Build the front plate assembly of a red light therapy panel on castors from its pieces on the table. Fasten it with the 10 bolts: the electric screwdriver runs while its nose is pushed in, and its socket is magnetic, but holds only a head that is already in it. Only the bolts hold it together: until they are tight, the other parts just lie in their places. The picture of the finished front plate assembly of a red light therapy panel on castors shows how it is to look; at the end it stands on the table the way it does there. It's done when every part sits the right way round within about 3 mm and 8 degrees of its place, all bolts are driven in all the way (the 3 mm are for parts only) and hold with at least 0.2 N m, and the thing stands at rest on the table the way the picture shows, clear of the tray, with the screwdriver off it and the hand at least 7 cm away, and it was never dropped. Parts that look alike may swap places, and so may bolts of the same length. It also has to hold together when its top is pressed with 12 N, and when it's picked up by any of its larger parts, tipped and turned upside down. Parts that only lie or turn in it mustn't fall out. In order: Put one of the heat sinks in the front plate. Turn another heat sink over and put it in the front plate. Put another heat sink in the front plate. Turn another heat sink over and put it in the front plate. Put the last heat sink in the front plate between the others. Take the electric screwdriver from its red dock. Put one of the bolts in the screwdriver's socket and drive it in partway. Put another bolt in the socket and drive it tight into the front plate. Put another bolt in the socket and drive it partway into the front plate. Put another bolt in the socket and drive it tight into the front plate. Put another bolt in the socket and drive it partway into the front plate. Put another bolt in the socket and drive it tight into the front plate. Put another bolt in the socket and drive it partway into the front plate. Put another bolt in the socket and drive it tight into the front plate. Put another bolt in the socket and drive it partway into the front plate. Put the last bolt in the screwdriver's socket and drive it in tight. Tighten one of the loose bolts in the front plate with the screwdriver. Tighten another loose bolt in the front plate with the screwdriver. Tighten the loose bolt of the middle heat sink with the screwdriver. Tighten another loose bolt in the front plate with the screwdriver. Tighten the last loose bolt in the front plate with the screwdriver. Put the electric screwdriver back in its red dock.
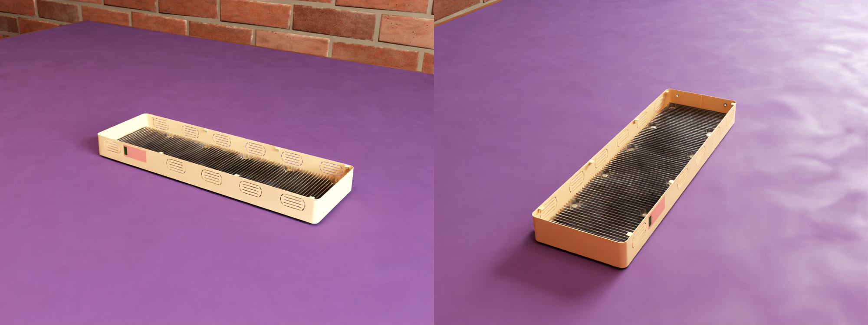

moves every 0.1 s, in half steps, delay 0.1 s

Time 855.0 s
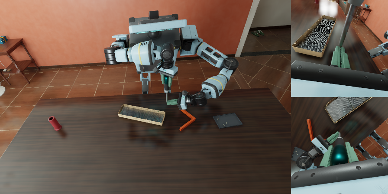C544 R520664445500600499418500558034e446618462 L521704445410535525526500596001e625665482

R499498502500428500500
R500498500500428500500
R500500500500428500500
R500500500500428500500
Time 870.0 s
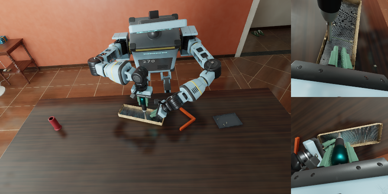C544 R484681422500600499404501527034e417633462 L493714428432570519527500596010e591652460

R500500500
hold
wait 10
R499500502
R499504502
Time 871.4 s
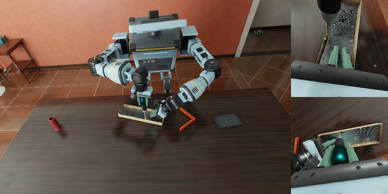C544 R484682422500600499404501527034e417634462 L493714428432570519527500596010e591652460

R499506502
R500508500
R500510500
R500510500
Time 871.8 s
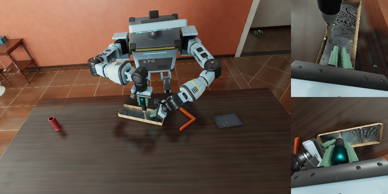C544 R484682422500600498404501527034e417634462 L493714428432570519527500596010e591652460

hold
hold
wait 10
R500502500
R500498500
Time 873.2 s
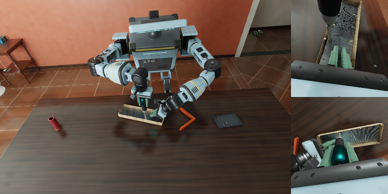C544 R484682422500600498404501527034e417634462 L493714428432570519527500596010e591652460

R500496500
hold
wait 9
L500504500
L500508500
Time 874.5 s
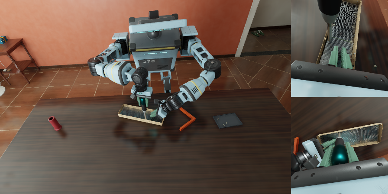C544 R484682422500600499404501527034e417634462 L493714428432570519527500596010e591652460

L500510500
L500512500
L502510501
L502506501
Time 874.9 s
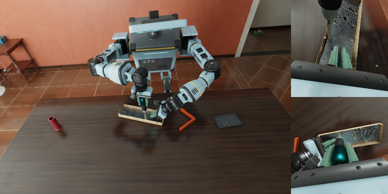C544 R484682422500600499404501527034e417634462 L493716428431570519527500596010e590653460

hold
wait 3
R501496498
R501494498
R500494500
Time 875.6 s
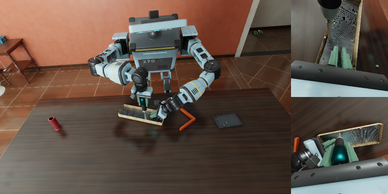C544 R484682422500600499404501527034e417634462 L493716428431570519527500596010e591653461

R499494502
R500494500
hold
hold
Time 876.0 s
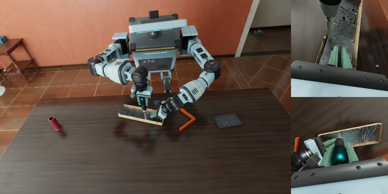C544 R484681422500600499404501527034e417633462 L493716428431570519527500596010e591653461

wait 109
R500494500 L502500501
R500488500 L502492501
R500480500 L502476501502496497500
R499474502 L502460504505492493500
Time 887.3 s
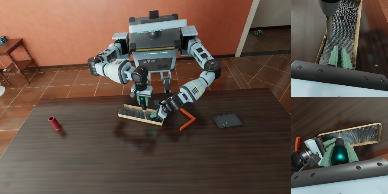C544 R484679422500600499404501527034e418633462 L494715428432570519526499596010e591653461

R494466505 L506444509509484487500
R489460512 L508432516515474479500
R482454519 L513426524520462468500e491382509
R474452526e475476514 L517430534525454461500
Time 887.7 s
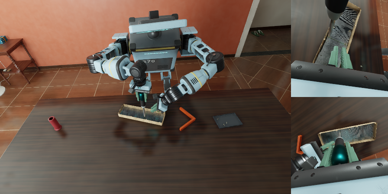C544 R482672423500600499404501527034e417630463 L495702431439577515510488599010e592640461

R469452530 L521442547525448461500e472372526
R467456533 L524466563526446460503
R468444531 L524476566519442459500e466398537
R469452534502500501500e472462526 L530506575516440460496e469430530
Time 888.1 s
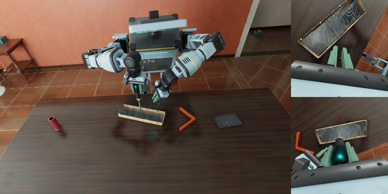C544 R475661430500600498404501527034e410625466 L500691442459591510465474590013e587612466

R467452533 L529528567511438464500e465454519
R464450533 L526548557505438465500e453474508
R463452535e470476528 L520566544504440466500e446498494
R466450535 L516574533502444470500e442520481
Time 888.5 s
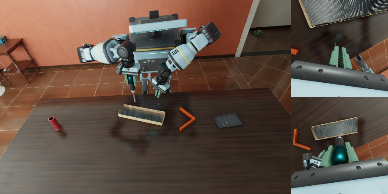C544 R468651438500600499404500527034e403618472 L506699456483598502423485562008e579601471

R470454532 L514570525500454476500e452530478
R475464529 L513556516500466483500e467532481
R481474521 L506538509500480490500e483530486
R488482514 L500522503
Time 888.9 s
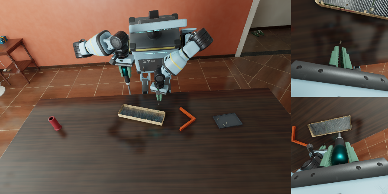C544 R461642444500600499404500527034e397614478 L509713460499600500406499535008e568607467

R494488508 L500510500500498500500e500514493
hold
L498500499500500500500
hold
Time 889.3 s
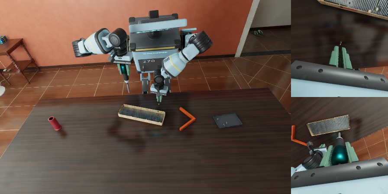C544 R460640446500600499404500527034e396613479 L509715461500600500406500534008e568610465

L500500500
hold
hold
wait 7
L499504502e502508497
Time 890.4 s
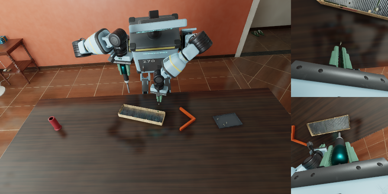C544 R460641446500600499404500527034e396613479 L509715460500600500406500534008e568610465

L497510500
L498512499e506520492
L500510500e510524490
L502510501
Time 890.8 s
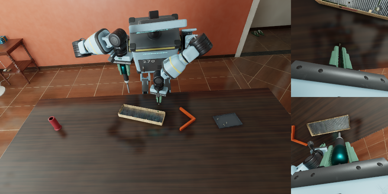C544 R460641446500600499404500527034e396613479 L509717460500600500406500534008e568612464

L500510500
R500500500 L500510500
L498508499
L500508500
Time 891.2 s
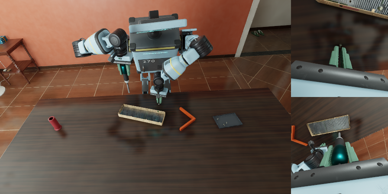C544 R460641446500600499404500527034e396613479 L509719460500600500406500534008e569615463

L500508500
L500508500
L500506500
L500504500
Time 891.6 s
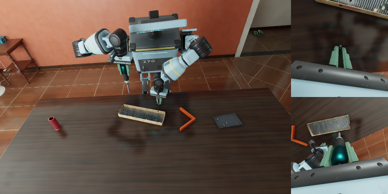C544 R460641446500600499404500527034e396613479 L509720460500600500406500534008e568616463

hold
L500502500
L500504500
hold
L500500500
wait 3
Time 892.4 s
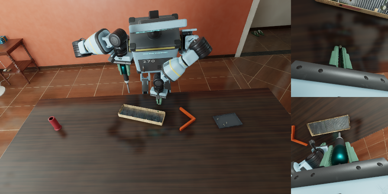C544 R460641446500600499404500527034e396613479 L509721460500600500406500534008e568617463

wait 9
L502500501
hold
hold
L500500503
hold
L500500500
hold
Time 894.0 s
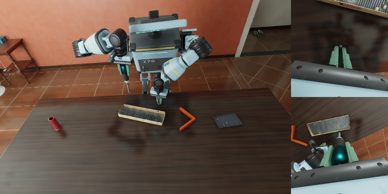C544 R460641446500600499404500527034e396613479 L509721461500600500406500534008e568616463

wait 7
L500500500500500500492
hold
hold
hold
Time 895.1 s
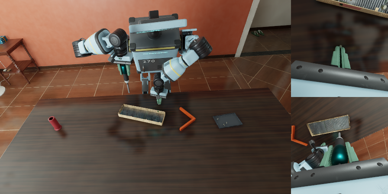C544 R460641446500600499404500527034e396613479 L509721460500600500406500534002e568616463

hold
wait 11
R504500501 L500494500
R513502499 L500488500
R526504501 L501480498499504504500
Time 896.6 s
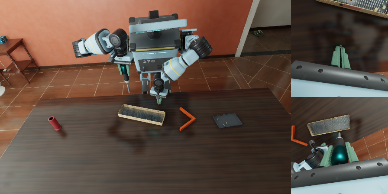C544 R461641446500600499404500527034e396613479 L509720460500600500406500534002e568616463

R537506499 L505476493500512510500
R549510500 L510474490501524520500
R558514502 L513476485501534530500
R563514501 L518480481501544540500
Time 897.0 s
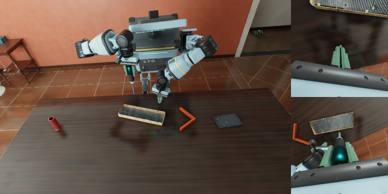C544 R470643446500600499404500527034e402613476 L510715459489599501412490546002e576615463

R562514499 L521486478498550548500
R559514500 L521490478494552550500e630590524
R556514500 L518490478491550550500e622620535
R556512500e545496485 L521490478486548551500e607638546
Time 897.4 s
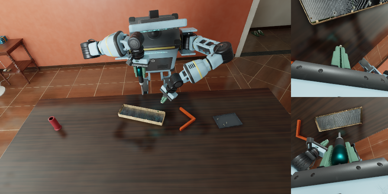C544 R483647446500600499404500527034e412612471 L514711454457590509443465574002e603629467

R557514499 L523490477482544553500e589642558
R559514500 L524488480479542554500e565632561
R556506500 L523484477475538553500
R555514502 L524488480472534554500
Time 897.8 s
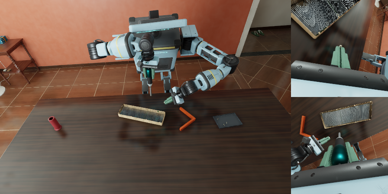C544 R496650445500600499404500527034e422611467 L519709449429568517486463592002e623658478

R556516500 L523486477468530556500
R556516500 L521486481468528556500
R556516500 L512486486473524549500
R554514499 L497488493478518538500
